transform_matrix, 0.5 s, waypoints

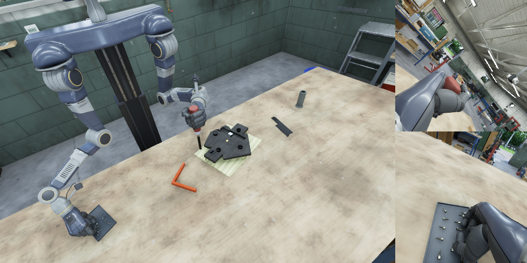R 375 -393 -1, 1 29 -96, 100 4 2, 4, tips 18 33 106, 18 61 108, 7 43 74, -10 40 66, -21 39 60. L 445 90 404, 26 -96 8, -96 -27 -13, 0, tips 36 -63 103, 20 -34 73, 5 -34 73, -9 -29 69, -20 -28 68. Base. Camera 941 -76 829, -67 30 -68, 50 86 -12
right matrix: -0.044 0.999 0.008 0.375 0.956 0.040 0.290 -0.393 0.289 0.020 -0.957 -0.001; gripper: 0.004; thumb: 0.018 0.033 0.106; index: 0.018 0.061 0.108; middle: 0.007 0.043 0.074; ring: -0.010 0.040 0.066; little: -0.021 0.039 0.060
left matrix: -0.143 -0.956 0.257 0.445 0.046 -0.266 -0.963 0.090 0.989 -0.126 0.082 0.404; gripper: 0.000; thumb: 0.036 -0.063 0.103; index: 0.020 -0.034 0.073; middle: 0.005 -0.034 0.073; ring: -0.009 -0.029 0.069; little: -0.020 -0.028 0.068
base: 0.000 0.000 0.000

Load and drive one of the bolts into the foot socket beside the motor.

right matrix: -0.044 0.999 0.008 0.375 0.956 0.040 0.292 -0.392 0.291 0.020 -0.957 -0.005; gripper: 0.000; thumb: 0.017 0.037 0.107; index: 0.019 0.052 0.108; ring: -0.010 0.040 0.065
left matrix: -0.141 -0.956 0.257 0.446 0.040 -0.265 -0.963 0.089 0.989 -0.125 0.076 0.404; gripper: 0.001; thumb: 0.034 -0.074 0.096; index: 0.021 -0.042 0.053; middle: 0.005 -0.043 0.050; ring: -0.010 -0.041 0.046; little: -0.021 -0.038 0.045
